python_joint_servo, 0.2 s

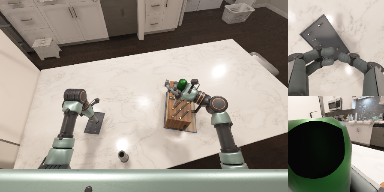R joints -6 15 111 92 -52 22, 517 -108 321, 57 82 -2, 82 -57 -3, 0, tips 0 6 137, 12 -31 60, -12 -31 61. L joints 4 13 100 16 -105 50, 428 298 84, -4 -3 -100, -68 -73 5, 6, tips 0 12 130, 12 -11 131, -12 -11 131. Torso joints 796. Base. Head 0 56. Camera 124 0 785, 56 0 -83, 0 -100 0
right.servo_j([-0.097, 0.269, 1.941, 1.606, -0.902, 0.377])
right.gripper.move(0.000)
right.move_thumb(0.000, 0.006, 0.137)
right.move_index(0.012, -0.031, 0.060)
right.move_middle(-0.012, -0.031, 0.061)
left.servo_j([0.067, 0.231, 1.737, 0.273, -1.835, 0.869])
left.gripper.move(0.006)
left.move_thumb(0.000, 0.012, 0.130)
left.move_index(0.012, -0.011, 0.131)
left.move_middle(-0.012, -0.011, 0.131)
torso.move(0.796)
base.move(0.000, 0.000, 0.000)
head.move(0.001, 0.977)

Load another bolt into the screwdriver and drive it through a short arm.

right.servo_j([-0.096, 0.271, 1.946, 1.593, -0.904, 0.392])
right.move_thumb(0.000, 0.018, 0.130)
right.move_index(0.011, 0.011, 0.021)
right.move_middle(-0.011, 0.011, 0.020)
left.servo_j([-0.005, 0.228, 1.753, 0.088, -1.769, 0.857])
left.move_thumb(0.000, 0.013, 0.130)
left.move_index(0.012, -0.012, 0.131)
left.move_middle(-0.012, -0.012, 0.131)
head.move(0.001, 0.979)
